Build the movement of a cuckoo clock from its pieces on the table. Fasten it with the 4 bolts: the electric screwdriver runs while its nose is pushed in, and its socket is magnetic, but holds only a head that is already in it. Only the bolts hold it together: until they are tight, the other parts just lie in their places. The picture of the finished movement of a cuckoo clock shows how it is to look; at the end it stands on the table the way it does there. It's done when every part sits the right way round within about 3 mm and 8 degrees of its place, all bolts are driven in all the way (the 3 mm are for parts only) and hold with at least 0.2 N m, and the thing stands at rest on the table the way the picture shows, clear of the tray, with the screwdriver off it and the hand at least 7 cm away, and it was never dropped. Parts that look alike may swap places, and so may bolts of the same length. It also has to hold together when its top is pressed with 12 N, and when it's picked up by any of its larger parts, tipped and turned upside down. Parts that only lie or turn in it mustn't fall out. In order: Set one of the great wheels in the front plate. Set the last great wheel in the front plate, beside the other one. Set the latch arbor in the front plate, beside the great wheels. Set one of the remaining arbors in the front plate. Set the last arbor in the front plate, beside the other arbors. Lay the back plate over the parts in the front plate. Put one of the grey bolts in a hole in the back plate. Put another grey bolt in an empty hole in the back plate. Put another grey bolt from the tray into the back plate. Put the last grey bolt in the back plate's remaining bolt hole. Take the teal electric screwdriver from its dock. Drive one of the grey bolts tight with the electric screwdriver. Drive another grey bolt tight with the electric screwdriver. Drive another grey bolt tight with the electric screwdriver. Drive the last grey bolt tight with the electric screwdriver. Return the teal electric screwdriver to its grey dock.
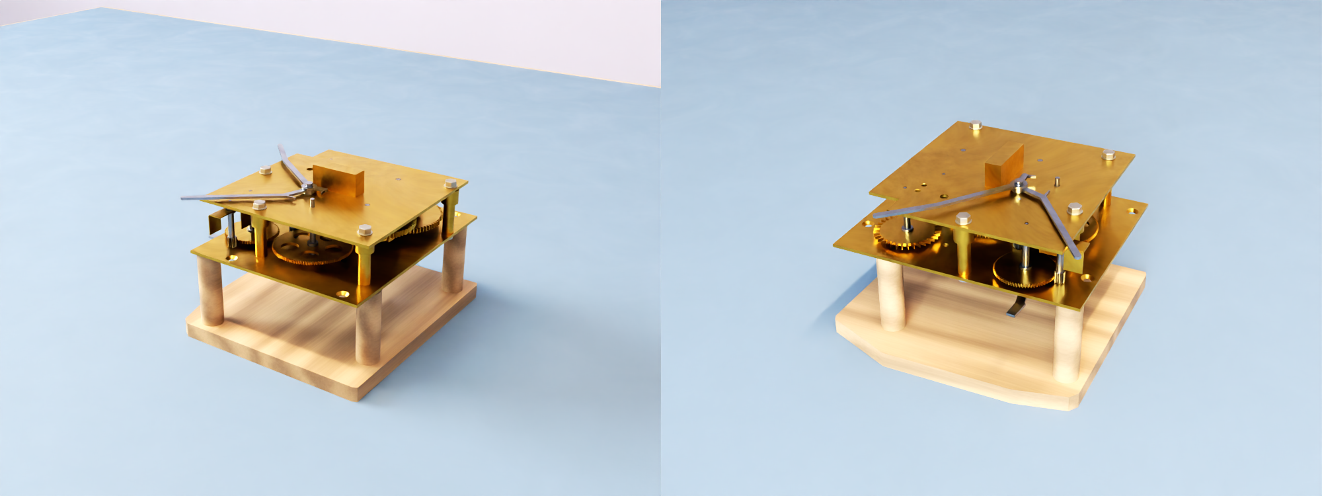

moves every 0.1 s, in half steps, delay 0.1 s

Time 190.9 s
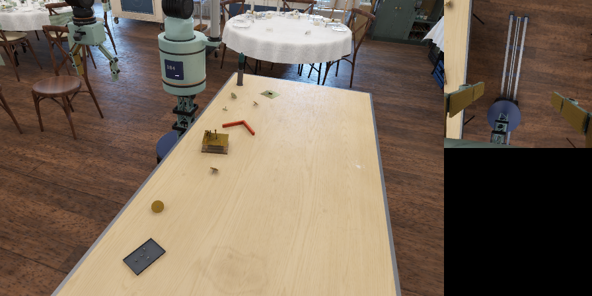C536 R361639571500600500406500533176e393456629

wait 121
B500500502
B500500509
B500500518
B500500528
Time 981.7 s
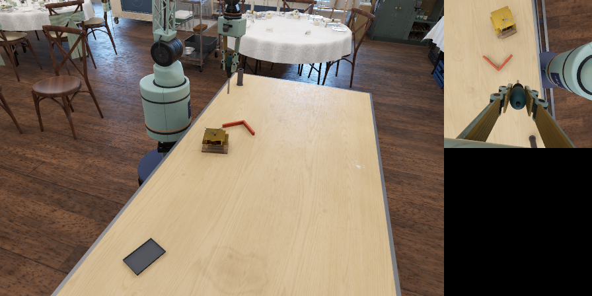C536 R515644634498600496418501557035e437473658

R520496593
R520496593
R520496590
R519496591
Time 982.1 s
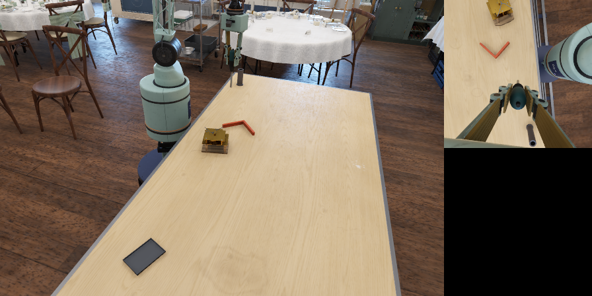C536 R519643654499600496418502557035e438473660

R520494593
R521494594
R522496599
R523498603
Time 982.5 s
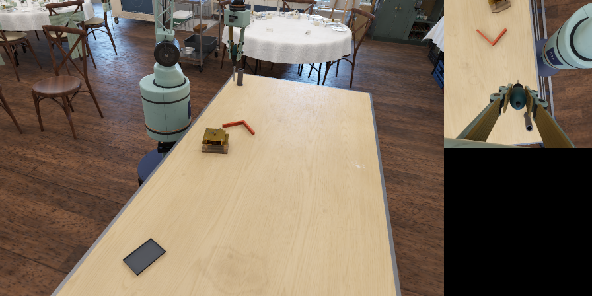C536 R524643674499600496418502557035e443474663

R525496604
R526494603
R526496603
R523496603
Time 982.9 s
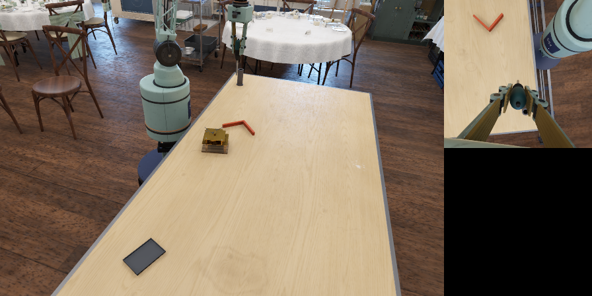C536 R529642696500600496418502557035e451475669

R523496603
R522496601507500499500
R521498594
R518500584
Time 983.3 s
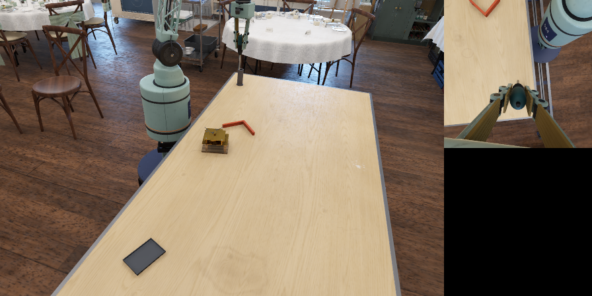C536 R534642718500600497418502557035e459477678

R516506562
R511510541
R507506520
hold
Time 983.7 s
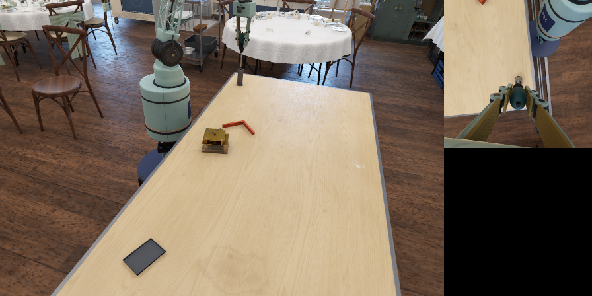C536 R537644730499600498418501557035e464479683

hold
hold
hold
R501506502
